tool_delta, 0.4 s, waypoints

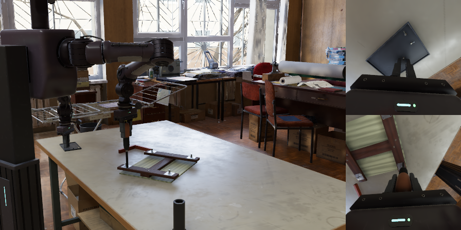R -217 456 1698, 1 100 0, -58 0 -82, 34. L -621 636 2128, 0 100 0, -28 0 -96, 12. Base. Camera 651, 0 21 98, 100 0 0

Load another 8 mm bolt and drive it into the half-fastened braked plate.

R499500499501499498467 L500500501500501501488 B500500500
